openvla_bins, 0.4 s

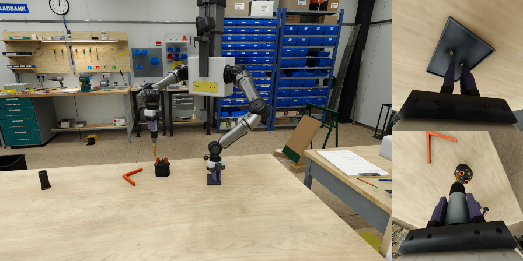R -239 -23 1280, -1 95 32, 37 -29 88, 37. L 116 269 1303, 6 98 17, 94 -11 32, 15. Base. Camera 689, -1 -95 -32

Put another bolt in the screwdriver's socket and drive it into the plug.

128 128 128 128 128 128 1 128 130 129 128 128 128 35 128 128 128
